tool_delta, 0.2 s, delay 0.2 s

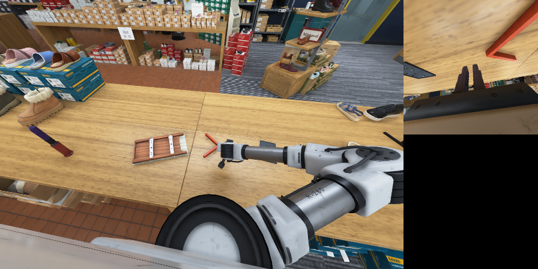R 149 630 435, 18 77 61, -97 2 26, 11. Base. Head 9 50. Camera 704, 0 77 64, 100 0 0

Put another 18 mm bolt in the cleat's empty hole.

R487402517500498501500 B500500500
